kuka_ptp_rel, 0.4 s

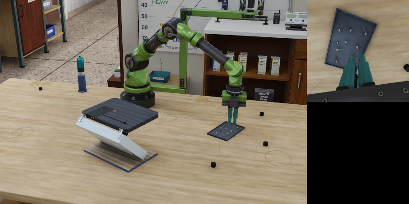R joints -55 46 18 76 -35 71 50, 216 472 64, 2 0 -100, -10 100 0, 9. Camera 1824 575 840, -88 -24 -40, -26 97 -1

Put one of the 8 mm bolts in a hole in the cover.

PTP_REL {A1 -0.32, A2 1.25, A3 -0.21, A4 0.32, A5 0.22, A6 -1.87, A7 1.09}
GRIP(9.7)
